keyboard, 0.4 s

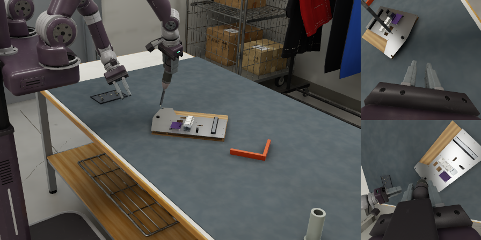R -25 597 1646, 1 94 35, 66 26 -70, 36. L -221 768 1755, 44 75 -48, -90 39 -22, 24. Base. Camera 845, 1 45 89, 100 -2 0

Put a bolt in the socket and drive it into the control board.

R> d61 f6 w5 k9 e5 l8 x10 L> a14 f1 w19 i15 e21 l8
